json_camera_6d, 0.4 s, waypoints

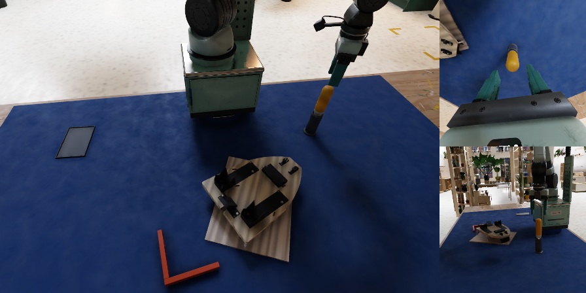R 349 -215 713, -1 66 75, 31 -71 63, 58. Camera 633, 2 -66 -75
{"arm": {"position": [0.349, -0.215, 0.713], "rotation": [-0.952, -0.238, 0.192, 0.305, -0.713, 0.631], "gripper": 0.058}}

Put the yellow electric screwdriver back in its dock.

{"arm": {"position": [0.350, -0.229, 0.697], "rotation": [-0.952, -0.241, 0.189, 0.305, -0.715, 0.629], "gripper": 0.058}}
